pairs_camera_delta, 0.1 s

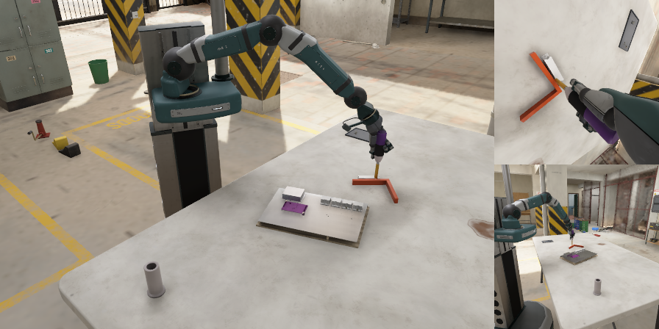R 501 -36 1440, 51 79 -35, 39 15 91, 0, tips 71 93 77, 22 47 84, 5 40 72. Base. Camera 815, -4 -88 -48

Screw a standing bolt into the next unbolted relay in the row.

position x=-1 y=+1 z=-1 rotation rx=-0.3 ry=-0.1 rz=-0.2 thumb thumb_x=-7 thumb_y=+2 thumb_z=+2 index index_x=+0 index_y=-1 index_z=-6 middle middle_x=+0 middle_y=+2 middle_z=-7 | base forward=+0 left=+0 turn_left=+0.0
